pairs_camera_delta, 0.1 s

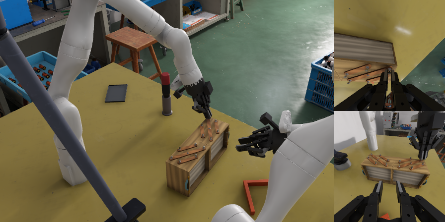R 251 106 1123, -80 18 57, 39 -56 73, 30. L 149 4 1302, 41 79 46, 38 -60 70, 6. Camera 945, -4 -80 -60

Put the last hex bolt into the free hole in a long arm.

R: position x=+0 y=+0 z=+0 rotation rx=+0.0 ry=-0.1 rz=+0.0 | L: position x=+0 y=+0 z=+0 grip=+7
